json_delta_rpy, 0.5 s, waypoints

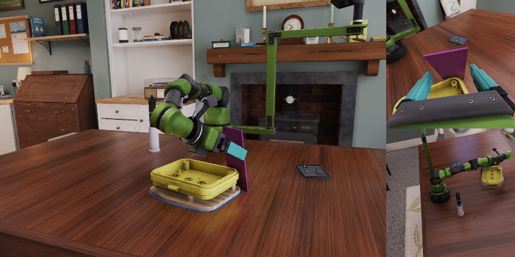R 440 177 118, -74 44 -50, 51 86 0, 90. Camera 1210 401 343, -90 -38 -20, -38 92 -2

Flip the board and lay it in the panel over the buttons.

{"arm": {"position": {"x": -11.3, "y": 8.7, "z": -7.6}, "rotation": {"roll": 0.0, "pitch": 0.0, "yaw": -0.1}}}
